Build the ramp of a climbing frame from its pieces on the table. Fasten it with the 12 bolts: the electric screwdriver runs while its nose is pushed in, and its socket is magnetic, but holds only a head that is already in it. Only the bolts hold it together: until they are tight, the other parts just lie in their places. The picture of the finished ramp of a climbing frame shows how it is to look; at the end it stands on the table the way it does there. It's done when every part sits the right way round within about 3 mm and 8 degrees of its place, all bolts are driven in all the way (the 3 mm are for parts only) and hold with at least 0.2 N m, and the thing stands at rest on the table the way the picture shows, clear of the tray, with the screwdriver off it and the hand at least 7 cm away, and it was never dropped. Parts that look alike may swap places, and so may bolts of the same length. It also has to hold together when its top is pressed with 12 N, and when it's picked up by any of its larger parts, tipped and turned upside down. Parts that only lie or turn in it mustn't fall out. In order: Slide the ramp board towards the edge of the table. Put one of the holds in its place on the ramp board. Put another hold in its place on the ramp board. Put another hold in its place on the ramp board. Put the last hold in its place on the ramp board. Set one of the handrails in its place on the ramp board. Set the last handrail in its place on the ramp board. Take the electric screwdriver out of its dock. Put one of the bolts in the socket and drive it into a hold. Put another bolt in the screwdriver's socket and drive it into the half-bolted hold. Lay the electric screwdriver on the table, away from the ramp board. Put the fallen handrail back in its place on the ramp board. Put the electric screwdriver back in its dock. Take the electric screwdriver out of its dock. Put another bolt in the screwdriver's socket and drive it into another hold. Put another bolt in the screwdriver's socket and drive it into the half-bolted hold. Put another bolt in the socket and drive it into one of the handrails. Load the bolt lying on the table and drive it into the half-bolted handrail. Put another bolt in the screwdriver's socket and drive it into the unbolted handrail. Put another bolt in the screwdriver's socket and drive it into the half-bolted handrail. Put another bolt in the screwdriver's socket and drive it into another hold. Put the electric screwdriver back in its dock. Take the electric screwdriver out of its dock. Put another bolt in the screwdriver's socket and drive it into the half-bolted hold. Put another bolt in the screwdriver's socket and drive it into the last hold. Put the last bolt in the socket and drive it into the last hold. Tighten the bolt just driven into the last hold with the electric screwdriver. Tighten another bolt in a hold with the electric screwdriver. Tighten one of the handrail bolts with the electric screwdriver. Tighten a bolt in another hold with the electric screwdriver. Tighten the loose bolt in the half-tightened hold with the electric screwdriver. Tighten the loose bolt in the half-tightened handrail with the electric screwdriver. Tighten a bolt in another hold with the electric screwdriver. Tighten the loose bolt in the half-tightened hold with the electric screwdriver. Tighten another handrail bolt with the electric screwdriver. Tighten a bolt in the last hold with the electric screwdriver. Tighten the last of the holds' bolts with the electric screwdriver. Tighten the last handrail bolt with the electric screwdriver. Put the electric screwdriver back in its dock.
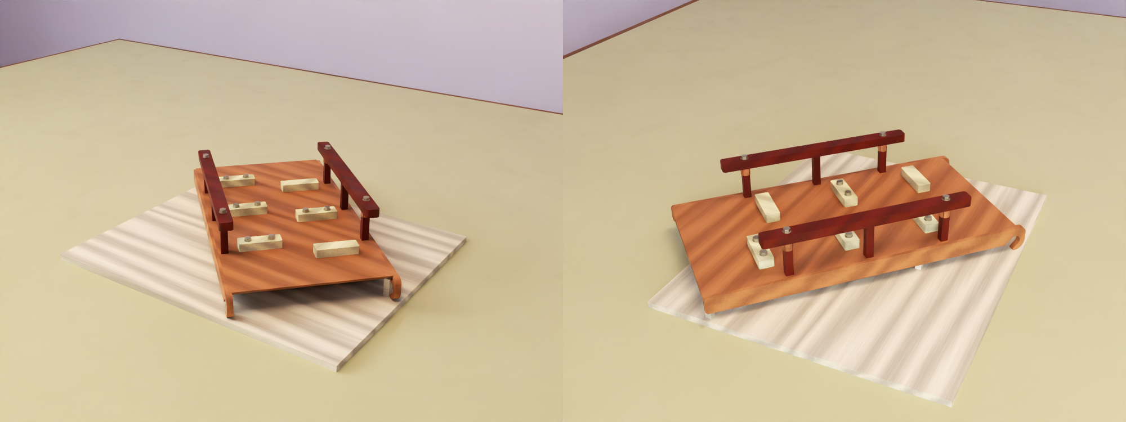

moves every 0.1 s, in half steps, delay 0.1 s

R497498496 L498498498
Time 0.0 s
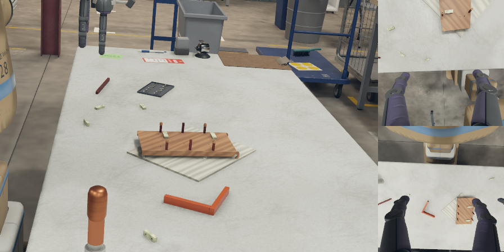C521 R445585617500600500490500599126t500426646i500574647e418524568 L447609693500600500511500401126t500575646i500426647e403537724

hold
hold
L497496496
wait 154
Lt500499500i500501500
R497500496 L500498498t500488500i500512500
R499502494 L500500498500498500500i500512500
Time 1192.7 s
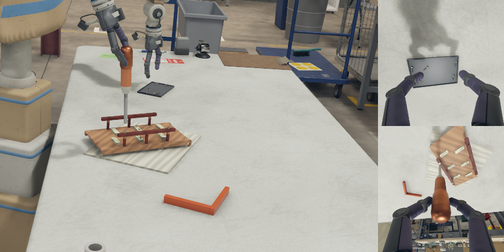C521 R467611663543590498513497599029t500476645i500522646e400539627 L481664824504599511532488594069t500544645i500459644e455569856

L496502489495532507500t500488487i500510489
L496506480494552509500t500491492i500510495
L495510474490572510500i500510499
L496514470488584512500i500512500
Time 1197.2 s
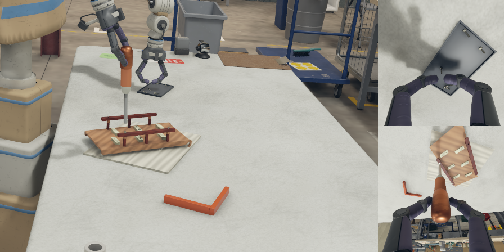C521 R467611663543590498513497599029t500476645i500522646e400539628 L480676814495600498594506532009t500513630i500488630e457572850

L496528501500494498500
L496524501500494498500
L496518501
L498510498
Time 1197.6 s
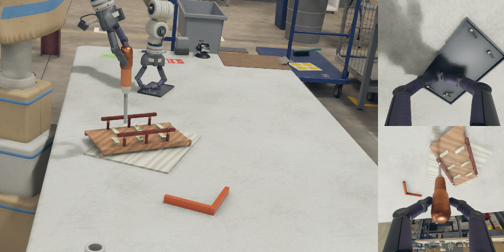C521 R467611663543590498513497599029t500476645i500522646e400539628 L479681814495600498593505536009t500513630i500488630e457576849

L496504501t500499500i500501500
L496502501
L496502501
L496504501t500497499i500506497
Lt500494497i500510494
Lt500493497i500512493
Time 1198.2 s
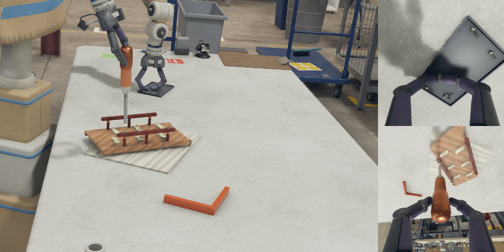C521 R467611662543590498513497599029t500476645i500522646e400539628 L479682814496600498593505536006t500511629i500488630e457577849

Lt500494498
Li500509496
L496502501
hold
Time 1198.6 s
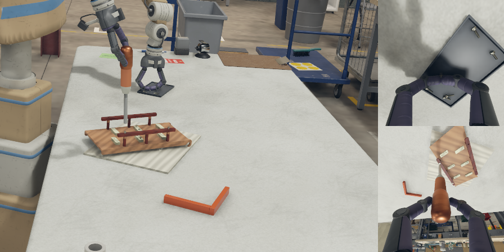C521 R467611663543590498513497599029t500476645i500522646e400539628 L479683814496600498593505536000t500508627i500493628e457577849

hold
L496504501
L496502501
L496498501
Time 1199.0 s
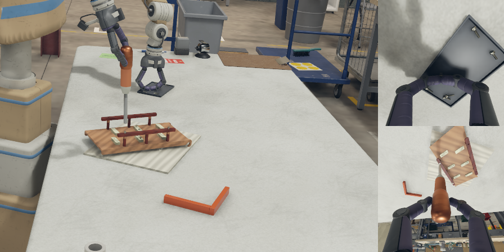C521 R467611662543590498513497599029t500476645i500522646e400539628 L479683814496600498593505536000t500507627i500493628e457577849

L498494500
L498490500i500509495
L498486500t500493497i500511494
L496486501
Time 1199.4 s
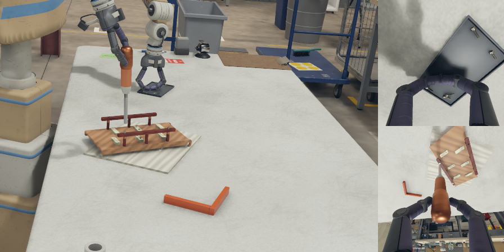C521 R467611663543590498513497599029t500476645i500522646e400539628 L479682814495600498593505536000t500507628i500493628e457577849

L496486501502498500500
R496496501 L498476498502494500500i500511493
R497496507502498500500 L498468490502484498500
R497494517506496499500 L498464478501462496500
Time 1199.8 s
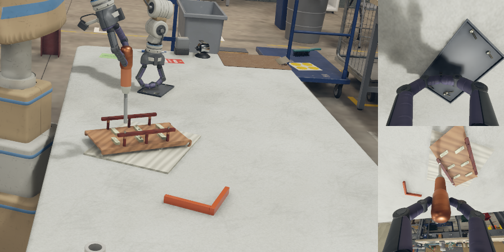C521 R467610663543590498513497599029t500476645i500522646e400539628 L479680814496600499593505537000t500507628i500493629e457575850

R497494529511496496500 L498468468503440495500
R498494545517492495500 L498476458503422495500
R501496557521490494500 L499484449504412497500
R502498565523490494500 L498488447502408500500
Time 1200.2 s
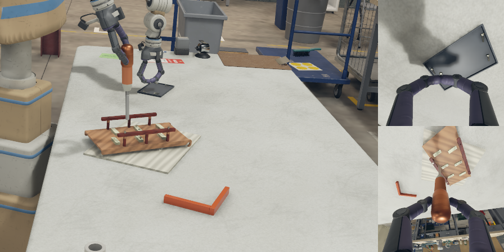C521 R467610669545589506509489599029t500476645i500522646e399540627 L479673808500600499571501570000t500507628i500493629e458574848

R504500566523490494500 L502490447500406502500e516510454
R504502566523488492500 L502492449499404504500
R502504567525488491500 L502492447500402510500
R501506567525488491500 L501494449496400521500
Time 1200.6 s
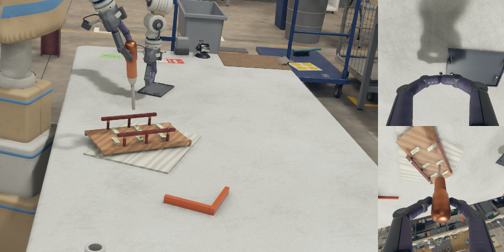C521 R469611683548585523501474596029t500476645i500522646e400545626 L480671797499600499512501599000t500507628i500493629e461577840

R501506567524490489500 L501494449491396530500e509508462
R501508569524490487500e508538499 L501494453484396534500
R498510574524490489500 L501492453478394537500
R498510576524490487500 L501494453474396533500
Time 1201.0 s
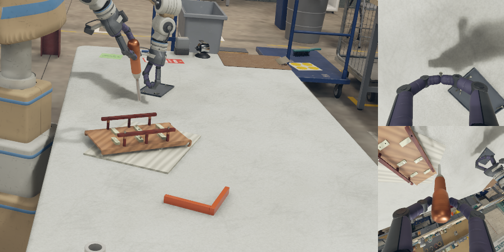C521 R469613695551577538493460591029t500476645i500522646e402552625 L480671787486599491451501587000t500507628i500493629e462579833

R500516575524490487500 L500498457469404532500
R502516575526490487500 L500498455465414529500
R505514570524492487500 L500496457462432526500
R506518564520494488500e518554519 L500496455462454524500
